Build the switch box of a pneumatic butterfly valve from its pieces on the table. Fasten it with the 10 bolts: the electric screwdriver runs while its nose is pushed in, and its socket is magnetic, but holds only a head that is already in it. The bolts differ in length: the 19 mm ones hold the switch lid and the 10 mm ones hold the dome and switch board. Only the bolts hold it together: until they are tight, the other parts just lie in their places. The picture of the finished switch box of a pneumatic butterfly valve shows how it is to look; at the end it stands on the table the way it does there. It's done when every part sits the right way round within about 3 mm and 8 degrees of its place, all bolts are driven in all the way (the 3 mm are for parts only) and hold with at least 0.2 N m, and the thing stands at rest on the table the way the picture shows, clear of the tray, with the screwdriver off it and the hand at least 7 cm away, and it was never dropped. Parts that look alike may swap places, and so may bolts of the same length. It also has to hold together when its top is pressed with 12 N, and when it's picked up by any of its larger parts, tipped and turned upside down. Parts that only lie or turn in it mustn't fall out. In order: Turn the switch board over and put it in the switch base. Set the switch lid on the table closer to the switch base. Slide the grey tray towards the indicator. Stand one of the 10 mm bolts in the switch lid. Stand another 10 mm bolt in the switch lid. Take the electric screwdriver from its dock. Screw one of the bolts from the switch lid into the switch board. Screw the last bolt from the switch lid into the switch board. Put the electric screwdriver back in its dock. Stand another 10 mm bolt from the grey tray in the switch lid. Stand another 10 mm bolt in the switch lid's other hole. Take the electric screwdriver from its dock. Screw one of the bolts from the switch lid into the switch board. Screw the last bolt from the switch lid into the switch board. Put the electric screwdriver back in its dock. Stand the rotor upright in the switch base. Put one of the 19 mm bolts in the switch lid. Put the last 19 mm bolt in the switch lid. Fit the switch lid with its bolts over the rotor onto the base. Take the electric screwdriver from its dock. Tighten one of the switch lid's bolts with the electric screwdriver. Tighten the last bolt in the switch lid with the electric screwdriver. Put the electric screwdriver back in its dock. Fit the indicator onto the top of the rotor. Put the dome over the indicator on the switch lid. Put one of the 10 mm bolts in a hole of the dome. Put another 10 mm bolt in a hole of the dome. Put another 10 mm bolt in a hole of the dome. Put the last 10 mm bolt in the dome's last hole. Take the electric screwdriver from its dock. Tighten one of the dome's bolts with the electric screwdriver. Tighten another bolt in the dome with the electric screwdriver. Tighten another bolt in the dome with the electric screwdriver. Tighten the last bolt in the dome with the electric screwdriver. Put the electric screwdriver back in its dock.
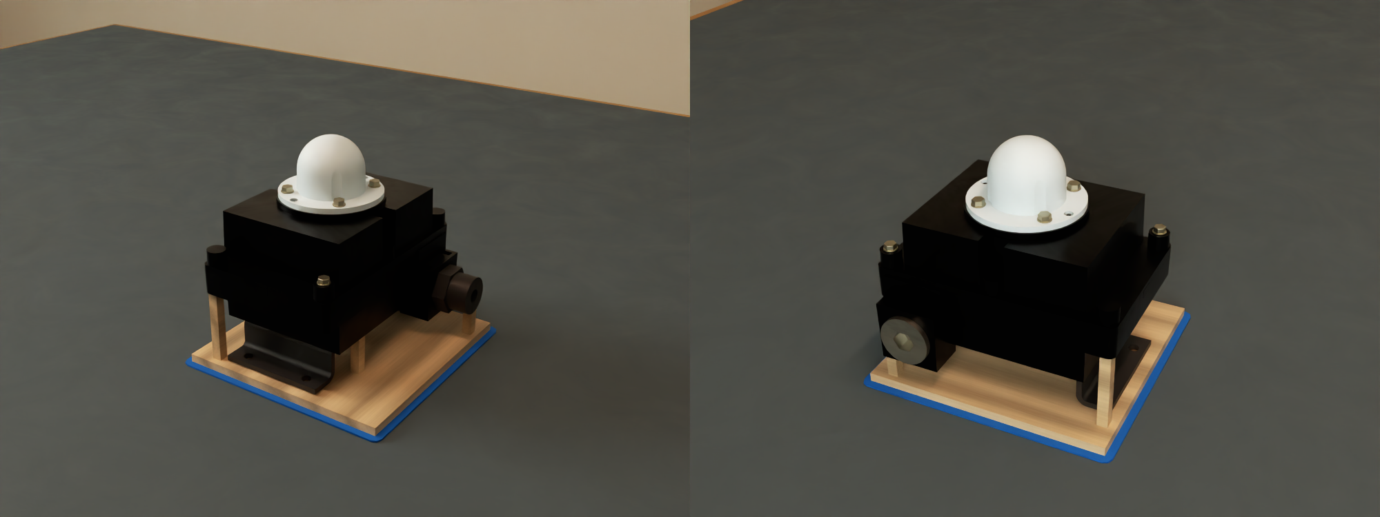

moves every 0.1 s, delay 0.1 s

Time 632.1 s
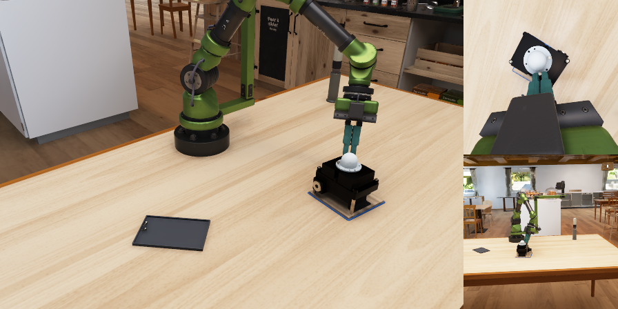C529 R570616457490592463403499525006e515522505

hold
hold
hold
hold
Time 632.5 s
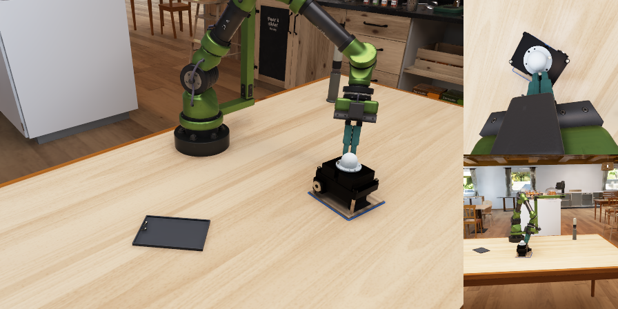C529 R570616457490592463403499525006e515522505

hold
R499502500
R499501500
hold
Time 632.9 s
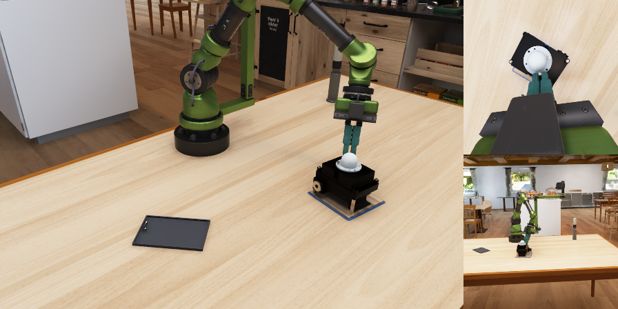C529 R570616457490592463403499525006e515522505

R499500500
hold
hold
R500501500
R500502500
R500503500
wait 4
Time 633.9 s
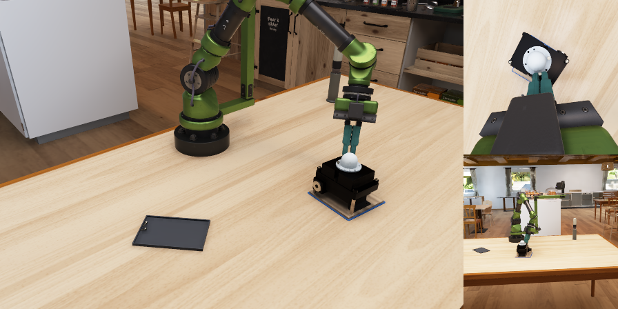C529 R570616457490592463403499525006e515522505

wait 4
R500503499
hold
R500501500
R500498501
R500497500
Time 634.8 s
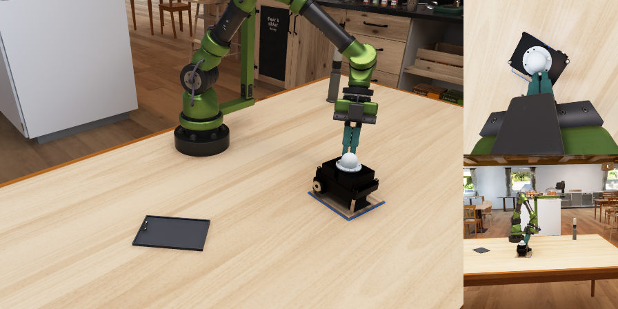C529 R570616457490592463403499525006e516522505

R500499500
hold
R500501500
R500502500
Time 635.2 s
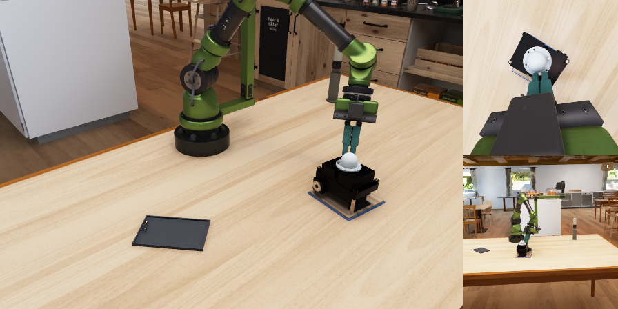C529 R570616457490592463403499525006e515522505

hold
R500501500
R500501500
hold
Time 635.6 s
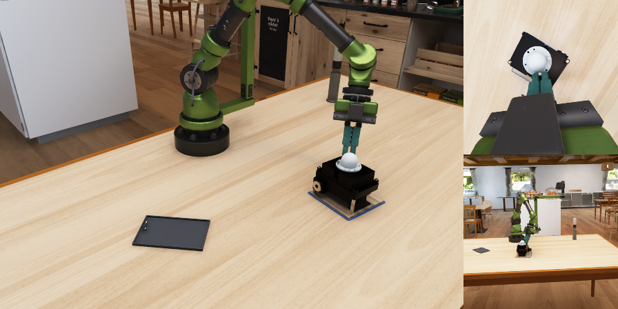C529 R570616457490592463403499525006e516522505

hold
hold
hold
hold
R500500500500500500506
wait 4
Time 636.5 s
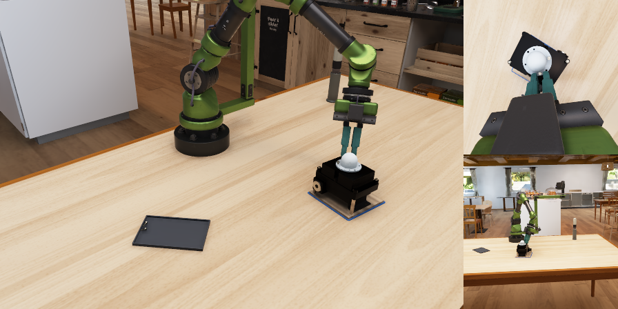C529 R570617457490592463403499525012e516522505

hold
hold
hold
hold
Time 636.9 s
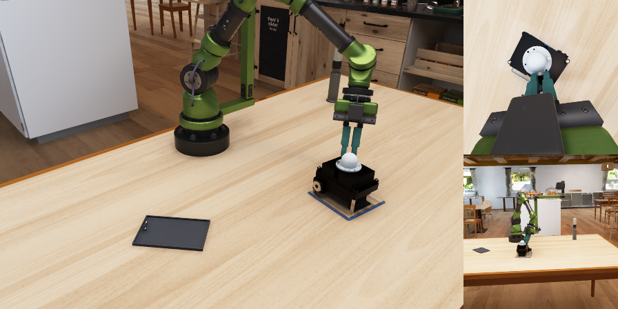C529 R570617457490592463403499525012e516522505

hold
hold
hold
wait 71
R500498500
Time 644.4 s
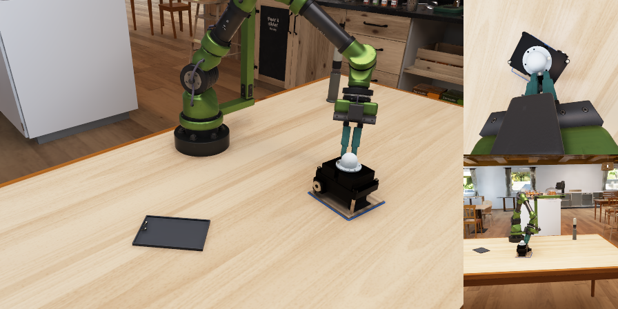C529 R570617457490592463403499525012e516522505

R500496500
R498491500
R496487499500501499500
R489482497501504498500
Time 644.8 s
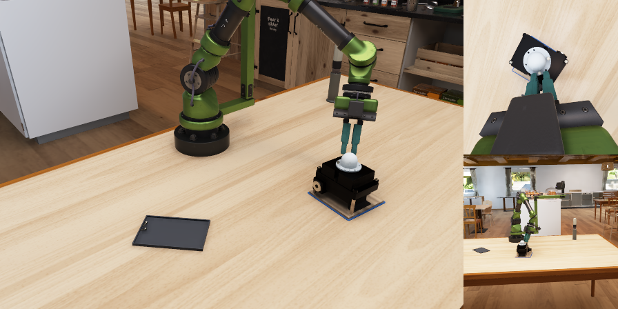C529 R569614457490592463403499525012e515521505

R480478494501506497495
R470477491502509496500
R461479488502513495500
R455483486503515494500
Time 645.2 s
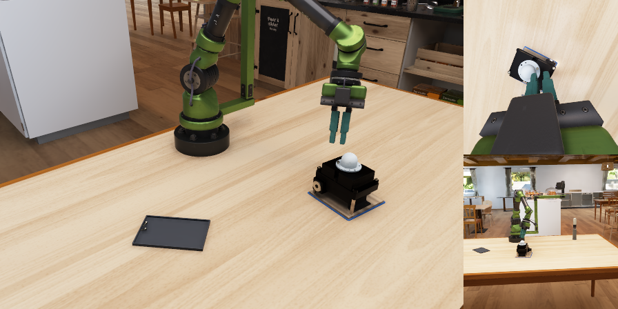C529 R559605454491594466407504535012e506516507

R453487485503516494500
R451491485503516494500
R450494486503516495500
R449498486504517495500
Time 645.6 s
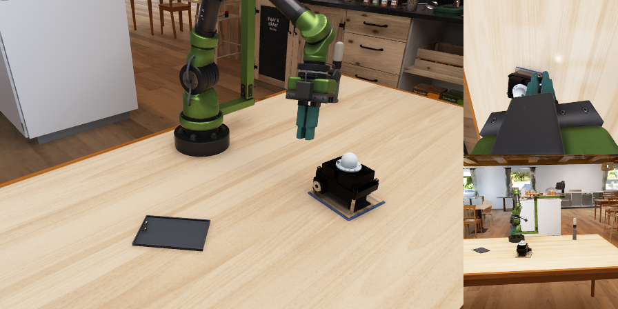C529 R539600447493596472418510557004e492512510

R449501486504517495497
R448503486503517495500
R447504486503517495500
R448507485503516496500
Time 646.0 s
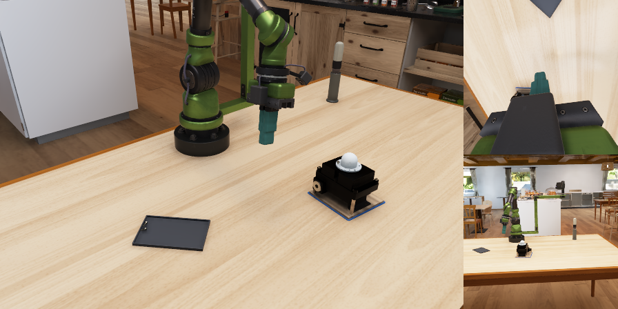C529 R516600441494598479436512576000e484510512

R450510484504516496500
R451513484504516496500
R452515484503517497500
R452518485503516497500
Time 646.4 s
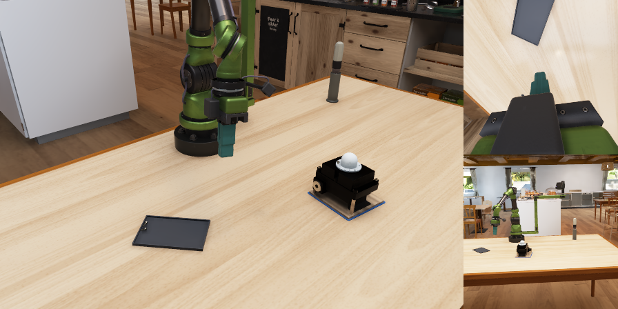C529 R495605434497599486457511590000e482510509

R452520485504516497500
R452523485504516498500
R453525486503515498500
R456528486503515498500
